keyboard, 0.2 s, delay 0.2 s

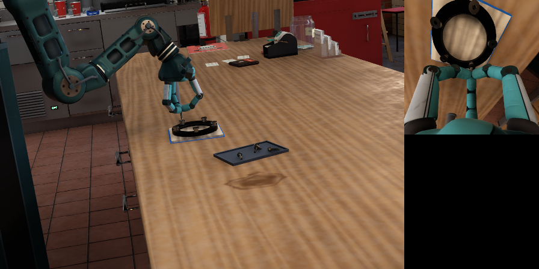R -99 383 1635, 0 100 0, -100 0 9, 4, tips 0 -10 134, 9 5 136, -9 5 136. Base. Camera 1194, -3 27 96, 99 11 0

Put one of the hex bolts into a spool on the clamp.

> f2 x3
